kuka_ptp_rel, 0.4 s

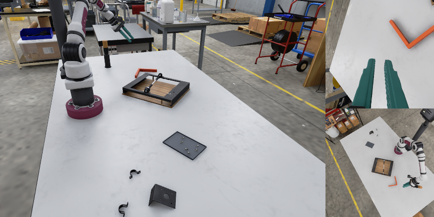R joints -68 41 74 -63 66 -37, 338 453 221, 64 1 -77, -73 -32 -61, 15. Camera 53 -998 575, 29 81 -52, 94 -33 1

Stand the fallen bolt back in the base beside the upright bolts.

PTP_REL {A1 4.21, A2 -1.56, A3 3.05, A4 3.32, A5 -2.41, A6 12.86}
